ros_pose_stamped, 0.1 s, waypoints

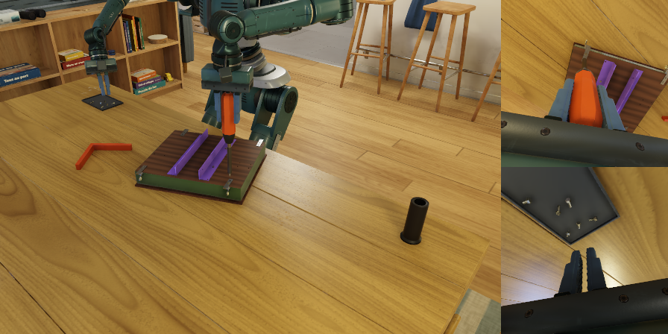R 365 -371 62, 20 37 -90, -91 42 -3, 8. L 496 397 237, 0 0 -100, 47 -88 0, 30. Base. Camera 1159 1033 661, -65 -55 -52, -65 76 0
right_pose: {position: {x: 0.3653, y: -0.3709, z: 0.0624}, orientation: {x: -0.527, y: 0.822, z: 0.104, w: 0.192}}
right_gripper: {position: 0.0080}
left_pose: {position: {x: 0.4957, y: 0.3974, z: 0.2369}, orientation: {x: 0.970, y: 0.242, z: 0.002, w: 0.001}}
left_gripper: {position: 0.0305}
base: {forward: 0.0000, left: 0.0000, turn_left: 0.000}

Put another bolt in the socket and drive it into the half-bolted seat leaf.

right_pose: {position: {x: 0.3658, y: -0.3771, z: 0.0603}, orientation: {x: -0.507, y: 0.836, z: 0.105, w: 0.180}}
right_gripper: {position: 0.0090}
left_pose: {position: {x: 0.4953, y: 0.3965, z: 0.2341}, orientation: {x: 0.971, y: 0.239, z: 0.003, w: 0.002}}
left_gripper: {position: 0.0010}
base: {forward: 0.0000, left: -0.0006, turn_left: 0.000}
